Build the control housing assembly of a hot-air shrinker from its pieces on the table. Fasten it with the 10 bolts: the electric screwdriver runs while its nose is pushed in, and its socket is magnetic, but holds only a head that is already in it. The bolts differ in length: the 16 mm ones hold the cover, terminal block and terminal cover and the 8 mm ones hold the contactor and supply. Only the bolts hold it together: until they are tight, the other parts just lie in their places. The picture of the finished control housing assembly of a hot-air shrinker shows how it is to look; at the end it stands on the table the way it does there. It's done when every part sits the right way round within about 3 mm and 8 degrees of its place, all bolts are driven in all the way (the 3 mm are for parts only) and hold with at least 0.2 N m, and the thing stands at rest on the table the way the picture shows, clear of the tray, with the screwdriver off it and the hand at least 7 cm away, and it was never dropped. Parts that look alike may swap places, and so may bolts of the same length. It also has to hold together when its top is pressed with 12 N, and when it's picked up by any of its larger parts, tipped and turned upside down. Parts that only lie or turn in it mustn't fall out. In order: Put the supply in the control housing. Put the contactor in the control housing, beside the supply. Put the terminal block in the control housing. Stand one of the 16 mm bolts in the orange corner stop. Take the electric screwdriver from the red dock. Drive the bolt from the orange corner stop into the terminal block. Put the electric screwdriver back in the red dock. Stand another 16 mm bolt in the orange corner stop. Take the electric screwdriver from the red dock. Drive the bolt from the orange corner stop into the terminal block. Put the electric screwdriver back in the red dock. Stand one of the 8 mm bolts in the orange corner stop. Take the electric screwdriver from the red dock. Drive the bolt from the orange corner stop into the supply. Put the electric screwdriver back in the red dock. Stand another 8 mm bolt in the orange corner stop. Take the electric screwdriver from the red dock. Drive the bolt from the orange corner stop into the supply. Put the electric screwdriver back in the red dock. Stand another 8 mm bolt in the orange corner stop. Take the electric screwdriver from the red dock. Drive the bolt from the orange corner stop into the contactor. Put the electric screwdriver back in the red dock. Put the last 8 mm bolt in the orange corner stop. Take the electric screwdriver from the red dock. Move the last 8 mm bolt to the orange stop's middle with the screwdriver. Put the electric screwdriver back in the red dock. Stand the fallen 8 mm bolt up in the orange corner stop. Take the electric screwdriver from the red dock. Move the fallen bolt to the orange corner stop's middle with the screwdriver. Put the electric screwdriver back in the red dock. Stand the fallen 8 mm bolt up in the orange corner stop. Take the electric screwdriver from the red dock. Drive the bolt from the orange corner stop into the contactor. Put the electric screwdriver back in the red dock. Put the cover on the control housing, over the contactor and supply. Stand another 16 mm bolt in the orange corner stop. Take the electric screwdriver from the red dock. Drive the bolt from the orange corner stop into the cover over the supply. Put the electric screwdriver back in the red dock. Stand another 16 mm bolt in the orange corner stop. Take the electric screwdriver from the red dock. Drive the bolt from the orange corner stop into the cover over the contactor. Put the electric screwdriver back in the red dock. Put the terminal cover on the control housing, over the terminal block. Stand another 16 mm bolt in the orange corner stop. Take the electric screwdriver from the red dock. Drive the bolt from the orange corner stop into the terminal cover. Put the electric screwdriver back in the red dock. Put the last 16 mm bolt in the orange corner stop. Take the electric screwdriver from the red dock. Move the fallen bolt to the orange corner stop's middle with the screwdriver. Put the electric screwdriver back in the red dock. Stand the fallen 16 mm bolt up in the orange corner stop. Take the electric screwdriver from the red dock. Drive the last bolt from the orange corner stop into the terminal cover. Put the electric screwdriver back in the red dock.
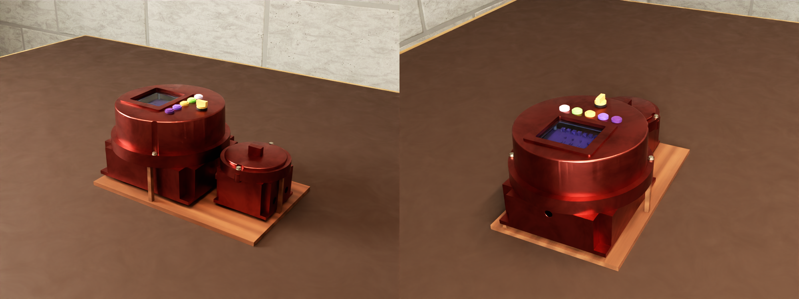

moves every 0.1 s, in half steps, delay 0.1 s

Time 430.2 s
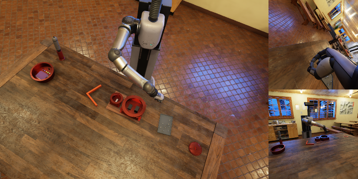C558 R571775397504600499599496485000t515534590i516545591m505537556r492535550e490706437

hold
hold
hold
hold
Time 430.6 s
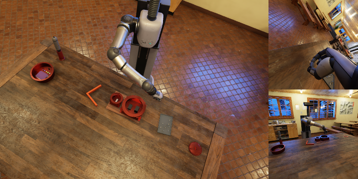C558 R570776398504600500599496486000t515534590i516545591m505537556r492535550e489706440

hold
hold
hold
hold
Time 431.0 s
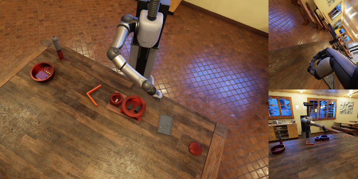C558 R570776399504600499599496485000t515534590i516545591m505537556r492535550e489706440

hold
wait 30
Ri500499500
hold
R498498501
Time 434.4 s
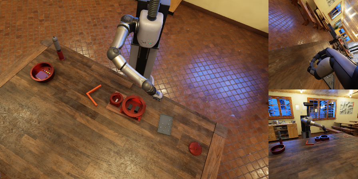C558 R570776399504600499599496485000t515534590i516545591m505537556r492535550e489706440

R489494502500504500500t500502499
R473488502500510500500
R452476506500516500500
R431466507500524500500i501498499
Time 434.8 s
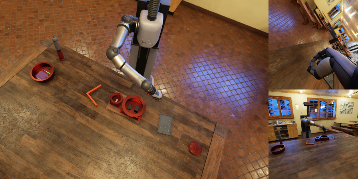C558 R568775399504600499598496483000t515535590i516546591m505537556r492535550e487705440

R411460508500530500500
R399458508500534500500i500498499
R391458506500538500500
R389458507501538502500
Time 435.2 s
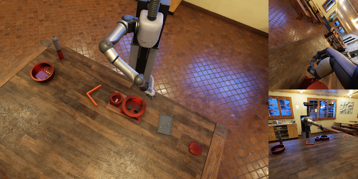C558 R553769400504600498594496467000t515535590i516545591m505537556r492535550e474695446

R388462509501538502500e444418558
R384468511501538502500
R383474509500540500500
R383478509500542500500
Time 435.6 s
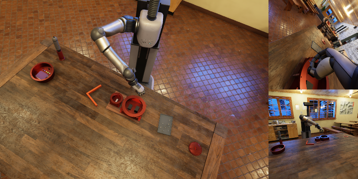C558 R532762402503600497584496445000t515535590i516545591m505537556r492535550e464681456

R385484508500542500500
R383490509501542502500
R383498509501540502500
R380506508501540502500
